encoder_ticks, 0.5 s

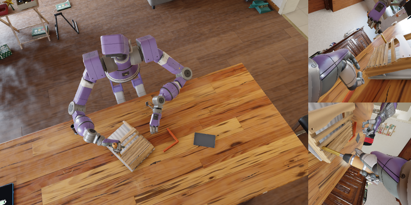R joints 52 43 -16 96 91 -49 -122, 620 -211 960, 92 15 -37, -18 98 -6, 0, tips 66 96 78, 21 32 75, 5 28 62, -11 28 52. L joints 58 45 -60 122 4 -46 51, 499 41 866, 39 -22 -89, -77 45 -45, 2, tips 18 -34 106, 18 -60 108, 7 -43 74, -10 -40 66. Torso joints 419. Base. Camera 1224 -98 2397, -52 12 -84, 34 94 -7
2641,2538,1869,3142,3078,1491,663,0,66,96,78,21,32,75,5,28,62,-11,28,52,2711,2558,1362,3435,2096,1529,2628,2,18,-34,106,18,-60,108,7,-43,74,-10,-40,66,419,0,0,2048

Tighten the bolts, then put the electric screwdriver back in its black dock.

2642,2538,1869,3142,3078,1489,665,0,64,95,80,21,31,69,6,30,59,-11,30,50,2711,2558,1362,3435,2095,1529,2628,2,18,-34,106,18,-59,108,6,-43,74,-10,-40,65,419,0,0,2048
